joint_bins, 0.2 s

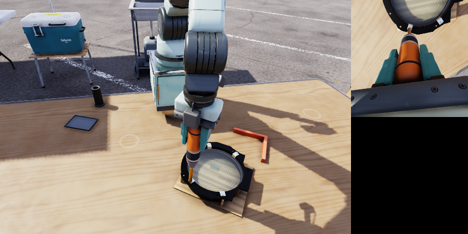R joints -5 32 -12 109 9 40 25, 455 -63 223, 0 0 -100, 60 80 0, 37. Camera 814 -186 591, -77 16 -62, 18 98 2

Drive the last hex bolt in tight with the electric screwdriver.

128 128 128 128 128 128 128 72
